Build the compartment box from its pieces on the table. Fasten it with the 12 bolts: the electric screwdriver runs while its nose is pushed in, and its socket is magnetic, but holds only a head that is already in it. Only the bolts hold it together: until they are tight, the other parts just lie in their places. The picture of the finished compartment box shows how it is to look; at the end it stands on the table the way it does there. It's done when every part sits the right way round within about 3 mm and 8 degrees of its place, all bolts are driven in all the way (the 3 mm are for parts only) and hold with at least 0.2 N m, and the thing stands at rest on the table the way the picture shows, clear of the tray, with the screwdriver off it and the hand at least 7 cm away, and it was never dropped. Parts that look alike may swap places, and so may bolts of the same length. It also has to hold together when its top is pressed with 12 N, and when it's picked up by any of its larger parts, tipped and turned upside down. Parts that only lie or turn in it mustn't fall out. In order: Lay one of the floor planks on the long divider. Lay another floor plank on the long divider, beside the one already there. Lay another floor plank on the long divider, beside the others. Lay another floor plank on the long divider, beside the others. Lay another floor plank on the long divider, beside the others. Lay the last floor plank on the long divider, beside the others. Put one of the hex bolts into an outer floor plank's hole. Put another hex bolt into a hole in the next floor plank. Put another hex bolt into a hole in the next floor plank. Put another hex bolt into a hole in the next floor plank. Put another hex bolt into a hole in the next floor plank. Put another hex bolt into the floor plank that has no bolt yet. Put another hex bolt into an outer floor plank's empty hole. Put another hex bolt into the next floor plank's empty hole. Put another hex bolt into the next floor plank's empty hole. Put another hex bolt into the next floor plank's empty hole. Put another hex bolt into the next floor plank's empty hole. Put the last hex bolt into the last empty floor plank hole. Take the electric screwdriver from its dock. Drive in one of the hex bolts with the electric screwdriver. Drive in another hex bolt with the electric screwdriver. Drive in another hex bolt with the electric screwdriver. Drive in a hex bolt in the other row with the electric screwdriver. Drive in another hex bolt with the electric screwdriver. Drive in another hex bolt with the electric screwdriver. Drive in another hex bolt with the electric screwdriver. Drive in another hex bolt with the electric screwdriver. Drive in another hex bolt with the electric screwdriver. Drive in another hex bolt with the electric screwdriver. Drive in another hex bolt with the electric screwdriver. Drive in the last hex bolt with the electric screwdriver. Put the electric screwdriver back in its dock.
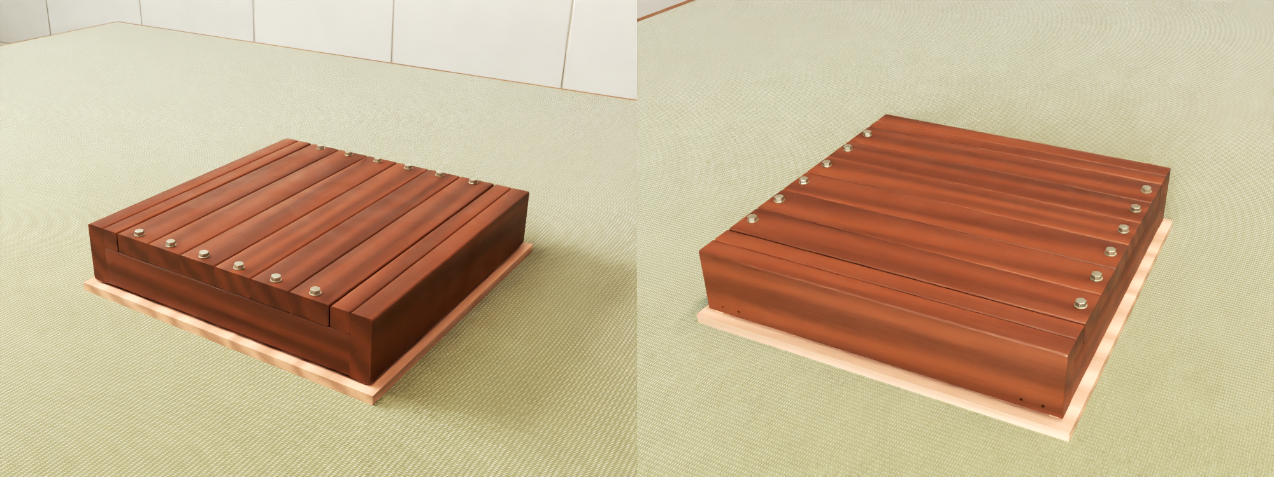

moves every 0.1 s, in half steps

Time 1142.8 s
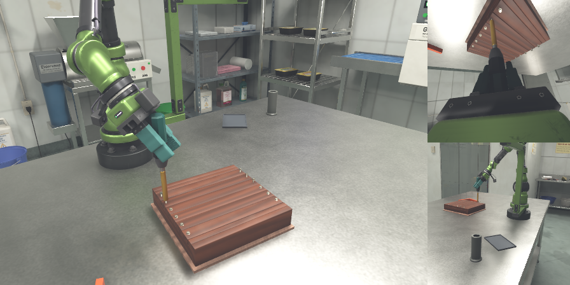C524 R479567384561578488520499598033e432478454

hold
R498508500
hold
hold
R500508500
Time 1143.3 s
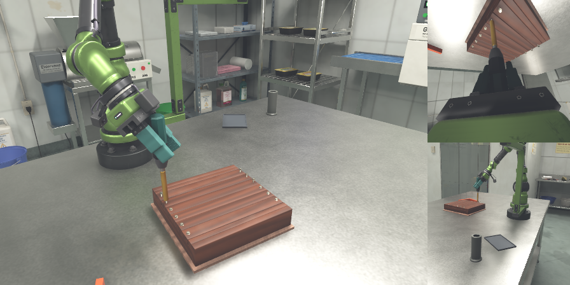C524 R479567384562578488520499598033e432478453

R500510500
hold
hold
hold
hold
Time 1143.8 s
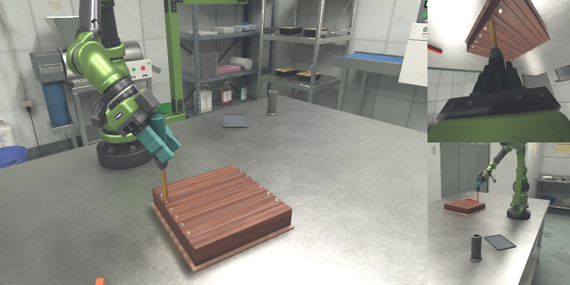C524 R479567384562578488520499598033e432478453

hold
R500508502
hold
hold
R500508502
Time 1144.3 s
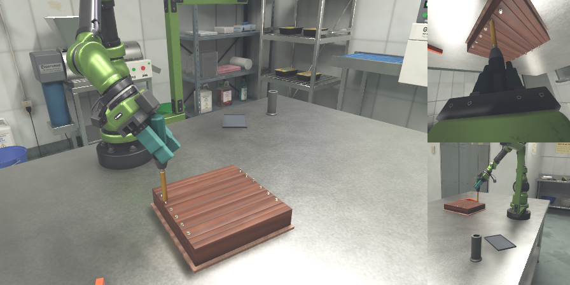C524 R479567384561578488520499598033e432478453

hold
R500510502
hold
hold
hold
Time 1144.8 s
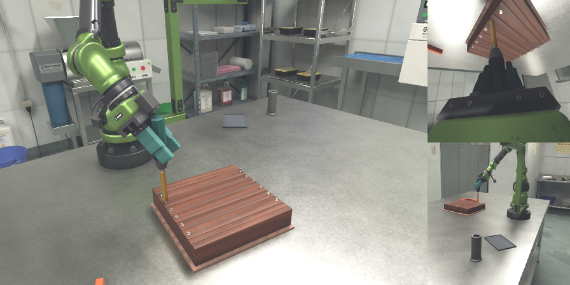C524 R479568384561578488520500598033e432478453

R500510500
hold
hold
hold
hold
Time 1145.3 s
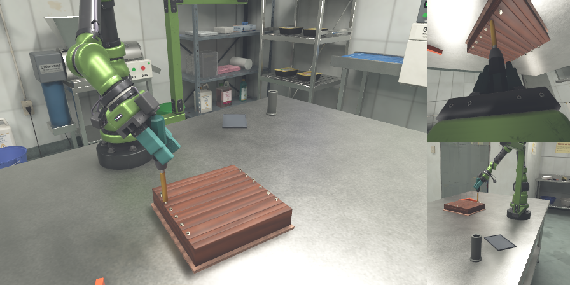C524 R479568384561578488520499598033e432478453

hold
hold
hold
R500510502
hold
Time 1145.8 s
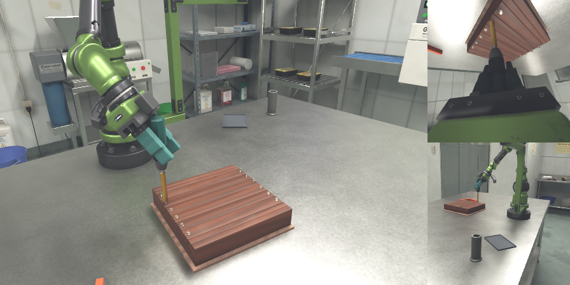C524 R479568384561578488520499598033e432478453

hold
hold
hold
hold
hold
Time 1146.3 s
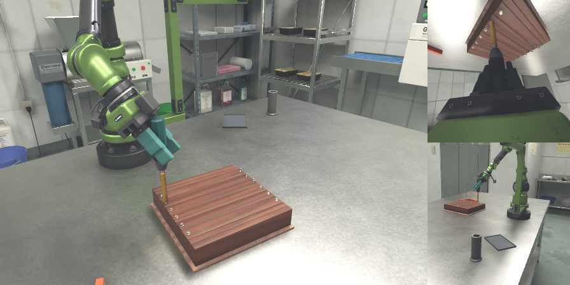C524 R479568384561578488520499598033e432478453

R500510500
hold
hold
hold
hold
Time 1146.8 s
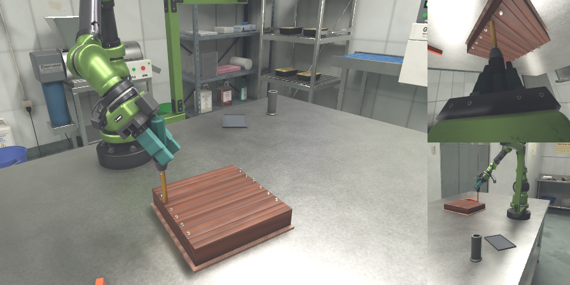C524 R479568384561578488520499598033e432478453

hold
hold
hold
R500510502
hold
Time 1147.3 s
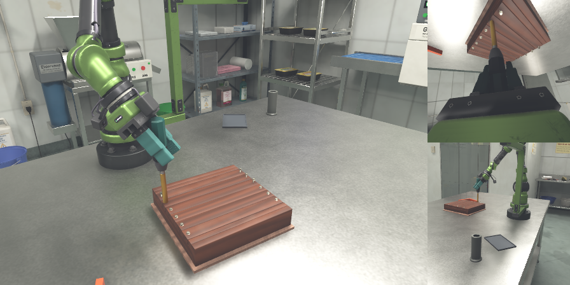C524 R479569384561578488520499598033e432478452

hold
R500508502
hold
hold
hold
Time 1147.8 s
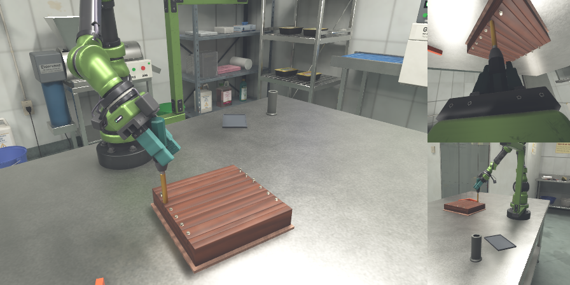C524 R479569384561578488520500598033e432478453

R500510500
hold
R500508502
hold
hold
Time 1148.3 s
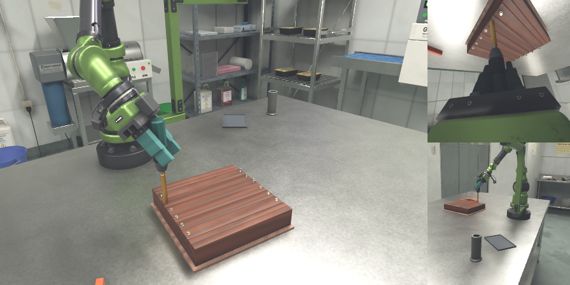C524 R479569384561578488520500598033e432478452

hold
R500510500
hold
hold
hold
hold
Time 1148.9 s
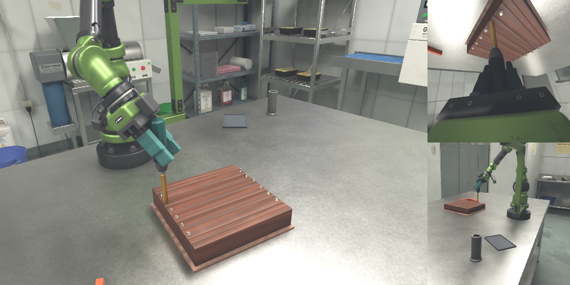C524 R479569384561578488520499598033e432478452

hold
R500508502
R500504502
R500498500
R500494500
R500492500
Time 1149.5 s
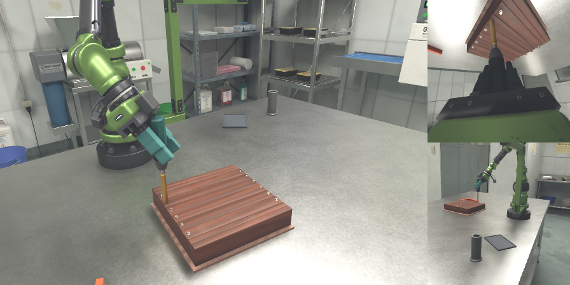C524 R479568384561578488519500598033e432478453

R500492500
R500488500
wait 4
R500498500
hold
hold
R500498500
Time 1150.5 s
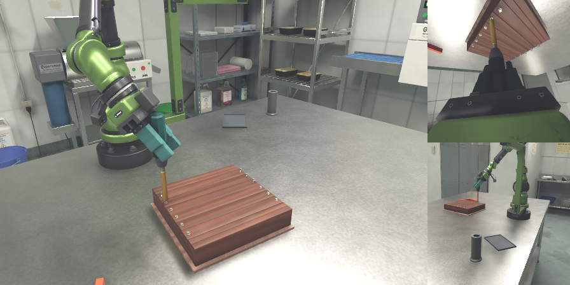C524 R479566384561578488520499598033e432478454

R500496500
hold
hold
hold
R498498500
hold
R500498500
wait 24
R499496502
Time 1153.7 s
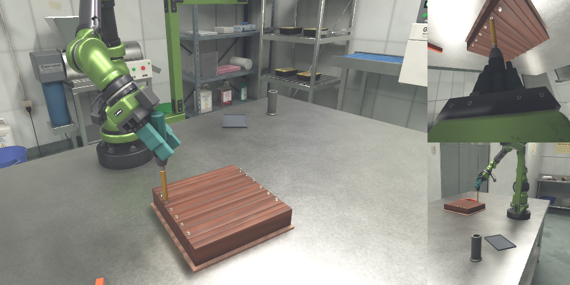C524 R479566384561578488520499598033e432478454

R497492505
R494490510
R491490514
R486494520
R485496522
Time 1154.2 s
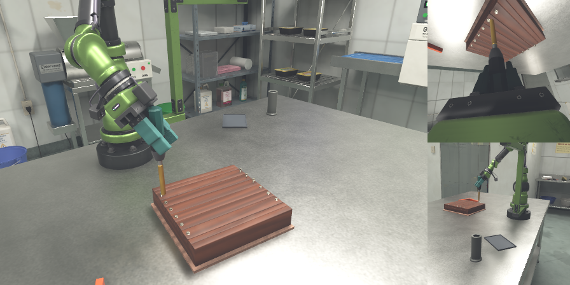C524 R477564387561578488520500598033e431477459

R489496521
R493496514
hold
hold
R500500500
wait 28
R500500500
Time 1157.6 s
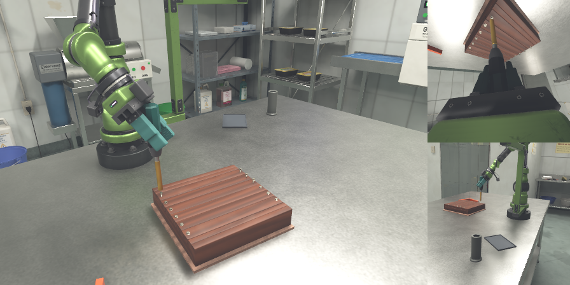C524 R476564390561578488520499598033e431477462

R500502502
R500504502
R500504500
R500504500
hold
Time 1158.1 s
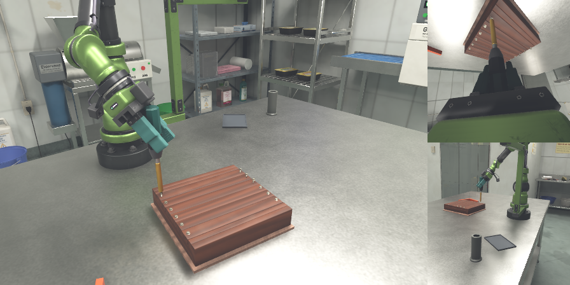C524 R476565390561578488519500598033e431477461

hold
hold
hold
R500500500
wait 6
R500500500
R500504500
R500506500
R500506500
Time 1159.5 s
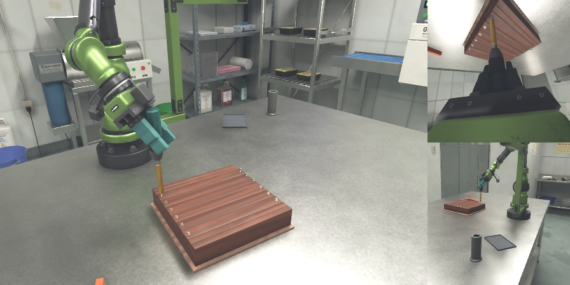C524 R476566390561578488520499598033e431477461

R500506500
hold
R499506502
hold
hold
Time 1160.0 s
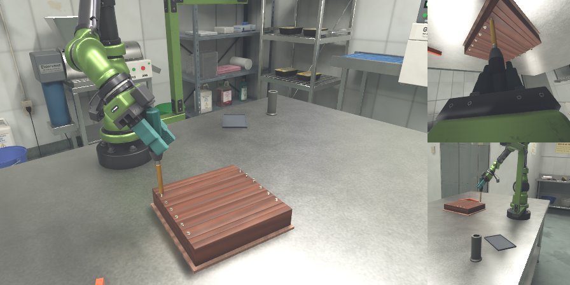C524 R476566390562578488520500598033e431477460

hold
hold
hold
R500506500
hold
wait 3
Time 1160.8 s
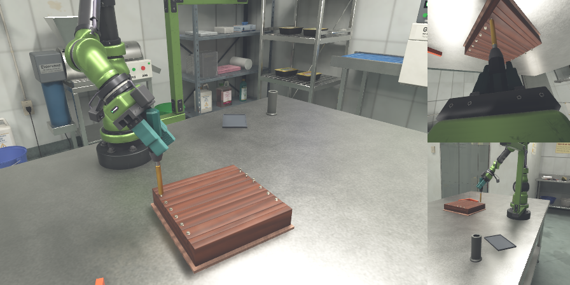C524 R476566390561578488520500598033e431477460

hold
R500504502500500500500
hold
R500506502
R500508502
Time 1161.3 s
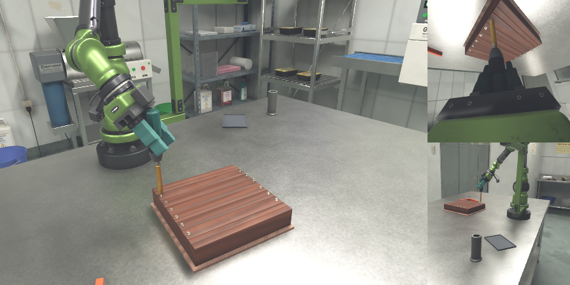C524 R476567390561578488520500598033e431477460

hold
hold
R500506502
R500508502
hold
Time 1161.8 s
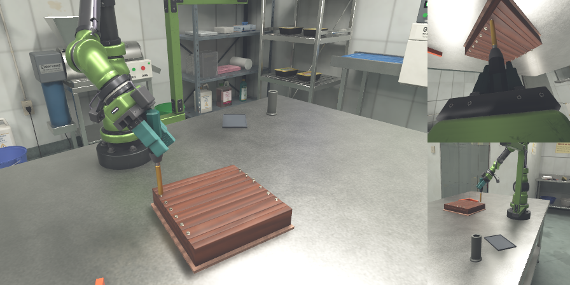C524 R476567390561578488520500598033e431477460

hold
R500508502
hold
hold
hold
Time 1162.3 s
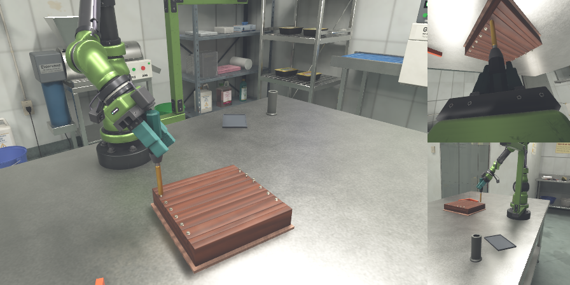C524 R476567390561578488520500598033e431477460

hold
hold
hold
hold
R500508502
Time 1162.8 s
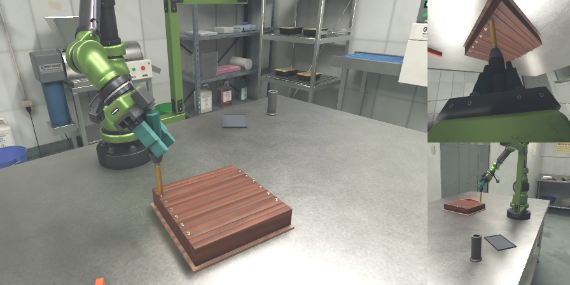C524 R476567390561578488520500598033e431477460

hold
hold
hold
R500508502
hold
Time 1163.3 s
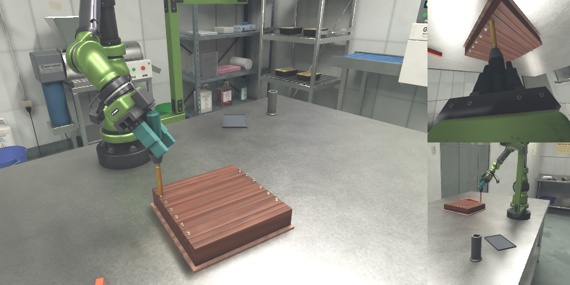C524 R476568390561578488520500598033e431477460

hold
hold
hold
hold
hold
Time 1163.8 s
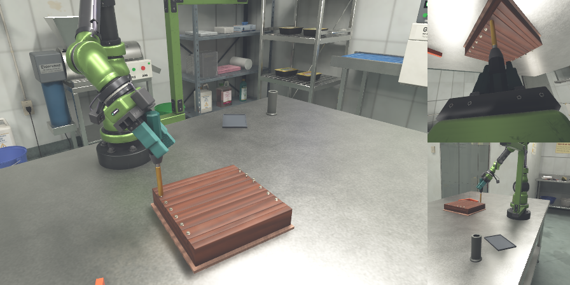C524 R476568390561578488520500598033e431477460

hold
hold
R500508502
hold
hold
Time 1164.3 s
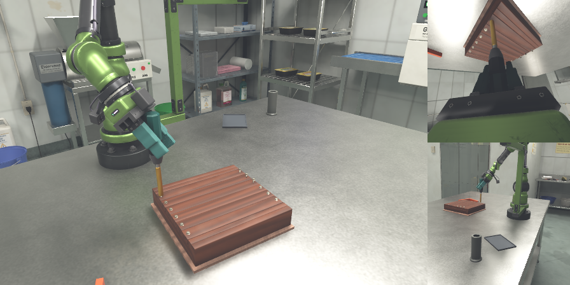C524 R476568390561578488520500598033e431477459

hold
hold
R500508502
hold
hold
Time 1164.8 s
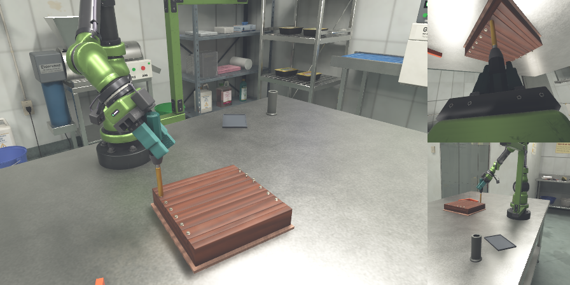C524 R476568390561578487520500598033e431477459

R500508502
hold
hold
hold
R500508502
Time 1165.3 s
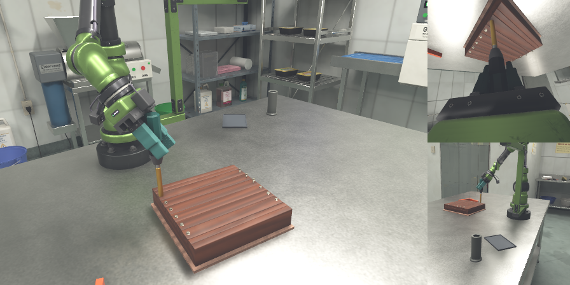C524 R476568390561578487520500598033e431477459

hold
hold
hold
R500508502
hold
